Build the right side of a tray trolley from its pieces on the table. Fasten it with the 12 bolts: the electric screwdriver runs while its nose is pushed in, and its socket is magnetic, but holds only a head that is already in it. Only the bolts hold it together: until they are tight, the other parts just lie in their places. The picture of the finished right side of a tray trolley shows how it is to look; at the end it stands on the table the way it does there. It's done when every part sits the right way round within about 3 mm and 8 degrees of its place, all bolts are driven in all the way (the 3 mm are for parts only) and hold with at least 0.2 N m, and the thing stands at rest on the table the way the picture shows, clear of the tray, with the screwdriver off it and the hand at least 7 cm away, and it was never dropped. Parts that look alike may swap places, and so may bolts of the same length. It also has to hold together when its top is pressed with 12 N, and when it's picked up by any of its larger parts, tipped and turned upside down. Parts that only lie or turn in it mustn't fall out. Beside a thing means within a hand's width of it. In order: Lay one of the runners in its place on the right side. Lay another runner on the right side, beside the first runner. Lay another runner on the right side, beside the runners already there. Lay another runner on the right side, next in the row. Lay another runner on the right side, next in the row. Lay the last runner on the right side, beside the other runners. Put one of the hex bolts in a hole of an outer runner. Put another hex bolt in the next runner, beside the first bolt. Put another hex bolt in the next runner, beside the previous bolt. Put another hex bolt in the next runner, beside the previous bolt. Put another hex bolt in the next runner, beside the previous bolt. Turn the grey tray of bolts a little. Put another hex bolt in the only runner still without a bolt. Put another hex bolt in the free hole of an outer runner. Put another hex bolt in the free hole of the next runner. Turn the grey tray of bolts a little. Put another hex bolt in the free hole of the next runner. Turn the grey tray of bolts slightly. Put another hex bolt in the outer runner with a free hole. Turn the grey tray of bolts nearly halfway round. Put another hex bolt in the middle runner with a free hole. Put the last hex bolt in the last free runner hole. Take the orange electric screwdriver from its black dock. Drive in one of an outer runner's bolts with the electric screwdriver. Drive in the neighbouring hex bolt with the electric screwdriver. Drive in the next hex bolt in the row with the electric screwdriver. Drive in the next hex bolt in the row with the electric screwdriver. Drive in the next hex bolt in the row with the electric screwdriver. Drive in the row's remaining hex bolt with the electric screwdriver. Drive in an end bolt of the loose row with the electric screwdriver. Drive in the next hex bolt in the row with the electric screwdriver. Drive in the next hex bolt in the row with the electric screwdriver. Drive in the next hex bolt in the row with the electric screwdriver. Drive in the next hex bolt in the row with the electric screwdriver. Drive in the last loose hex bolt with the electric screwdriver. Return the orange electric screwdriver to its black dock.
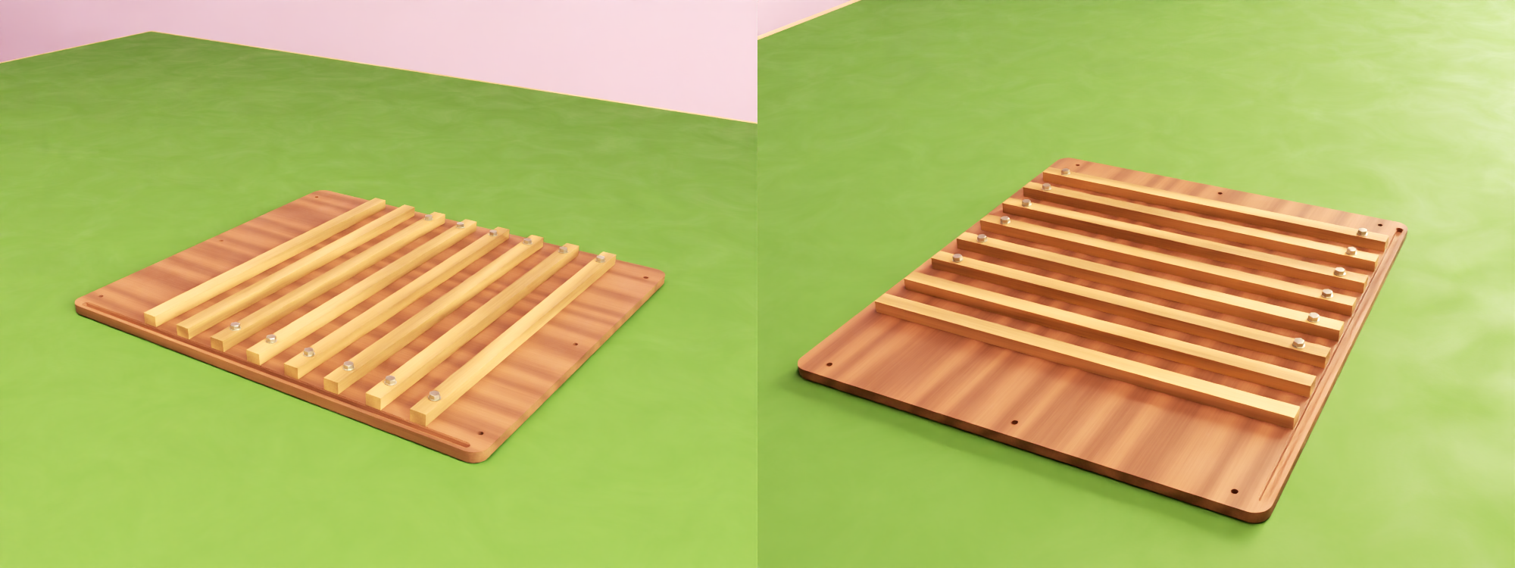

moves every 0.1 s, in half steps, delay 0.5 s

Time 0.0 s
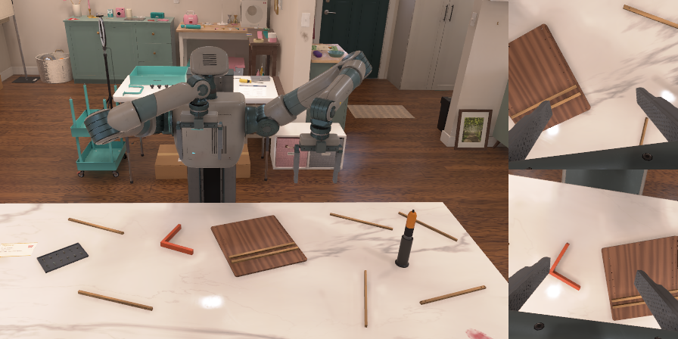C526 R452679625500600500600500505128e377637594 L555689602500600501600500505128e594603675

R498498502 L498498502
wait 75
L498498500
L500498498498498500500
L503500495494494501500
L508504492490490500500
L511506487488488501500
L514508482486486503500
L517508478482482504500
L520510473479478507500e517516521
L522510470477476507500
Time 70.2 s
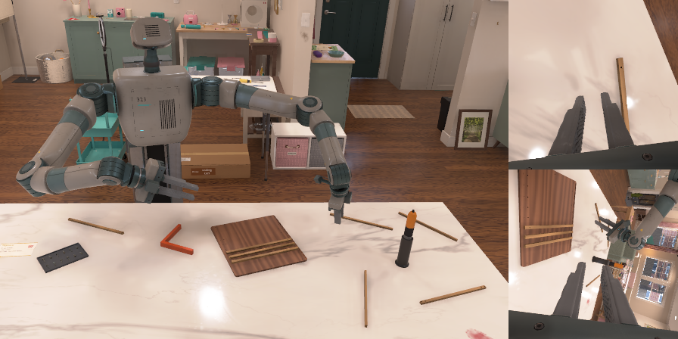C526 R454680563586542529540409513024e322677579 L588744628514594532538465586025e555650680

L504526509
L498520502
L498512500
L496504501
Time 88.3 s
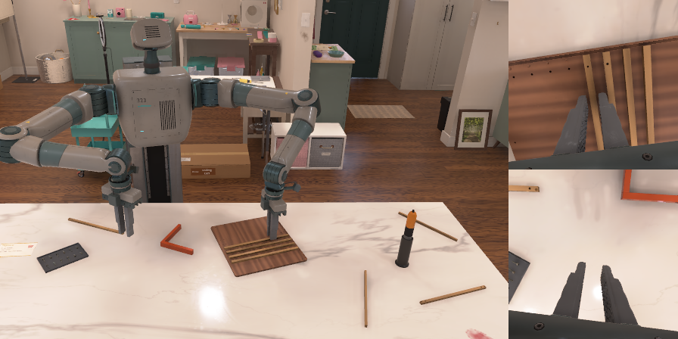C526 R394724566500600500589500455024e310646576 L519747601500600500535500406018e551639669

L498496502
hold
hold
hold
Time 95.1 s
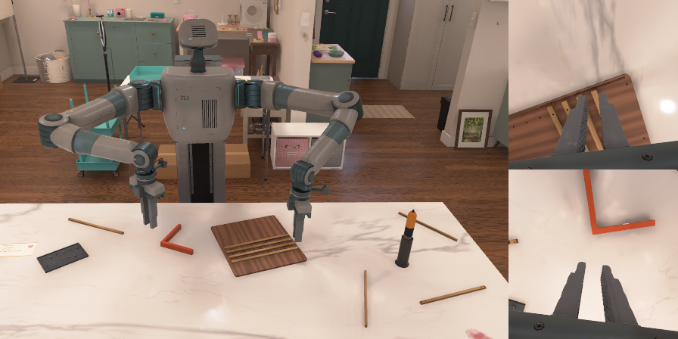C526 R413723580500600500577500436024e334647608 L543740586500600500514500401018e589635647

B503558465
B502552468
B501546472
B501539476
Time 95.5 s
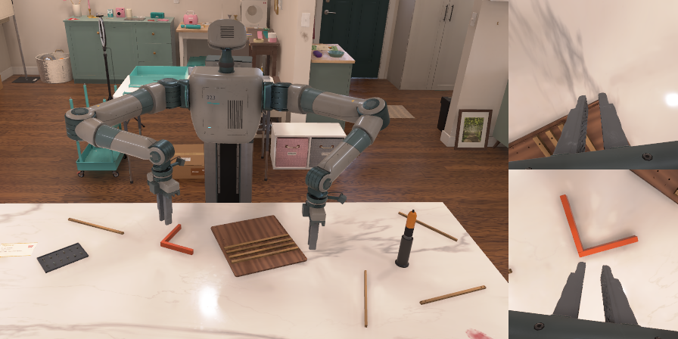C526 R425723586500600500568500427024e350647624 L555740575500600500501500400018e609635630

B501532481
B500524485
B500516490
B500508495
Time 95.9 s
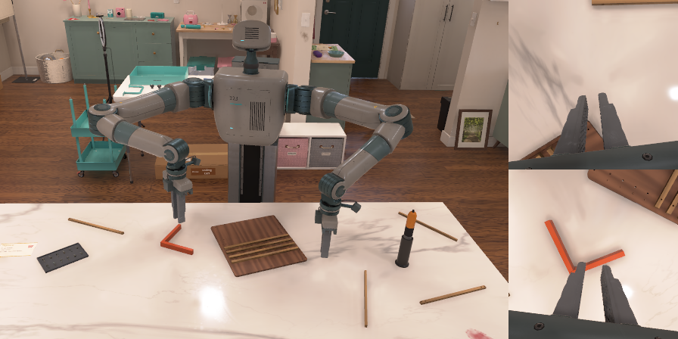C526 R436724589499600500560500420024e365647635 L564741564499600500490500400018e623635613

hold
hold
hold
hold
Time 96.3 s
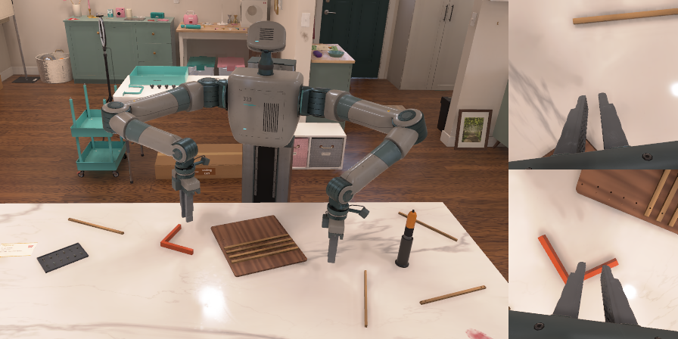C526 R442724591499600500555500416024e374647641 L568741558500600500484500401018e630635603

hold
hold
hold
hold
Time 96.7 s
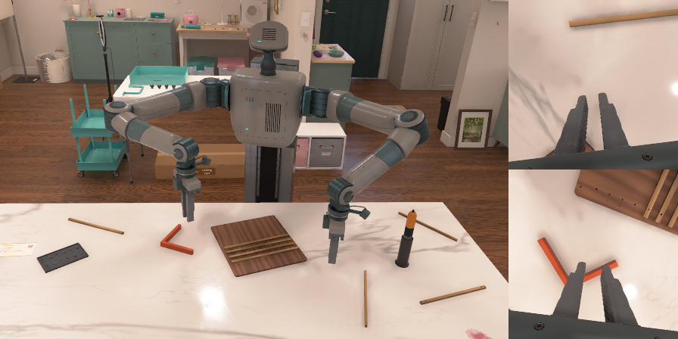C526 R443724591500600500554500416024e376647642 L569740558500600500483500401018e631635602

hold
hold
hold
hold
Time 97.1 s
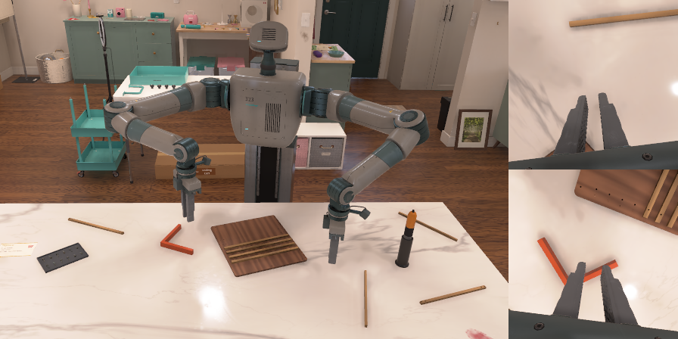C526 R443724591500600500554500416024e376647642 L569740557500600500483500401018e631635602

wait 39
L500498500500502500507
L499494496500506498500
L497492488499514496500
L494488475499528494500
L491484461500542492500
L490484447499556488500
L490484437501566485500
L486486431502572483500
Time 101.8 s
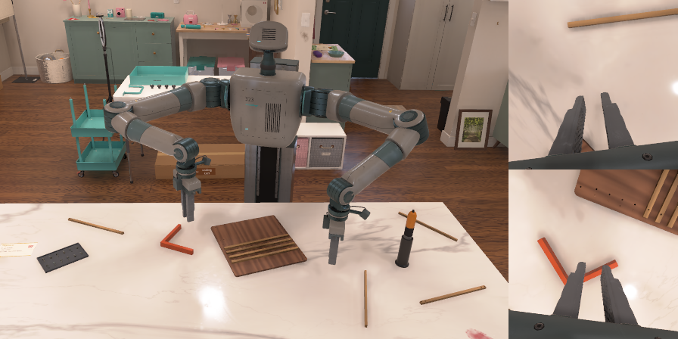C526 R443724591500600500554500416024e376647642 L569740557500600500481500402025e631635602

L486486429502574483500
L488490429504574483500e418504465
L487496427506574482500
L487500425508574480500
